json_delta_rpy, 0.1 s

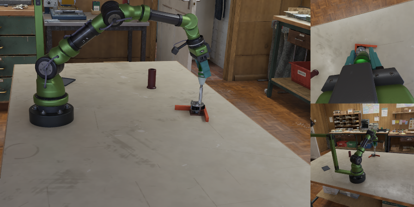R 610 -50 186, 38 -1 -93, -3 -100 0, 41. Camera -49 -1558 633, 27 90 -34, 96 -27 5

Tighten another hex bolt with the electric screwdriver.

{"arm": {"position": {"x": 0.5, "y": -1.7, "z": 0.0}, "grip": 0.01}}
